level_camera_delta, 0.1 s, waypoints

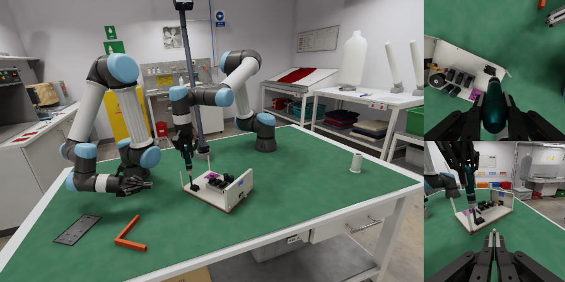R -321 482 725, 96 24 12, 12 2 -99, 2. L -146 395 831, 0 100 0, -96 0 28, 30. Camera 1360, -3 38 92, 100 8 0

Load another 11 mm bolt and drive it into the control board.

R511500503499500495498 L500503500500500500490
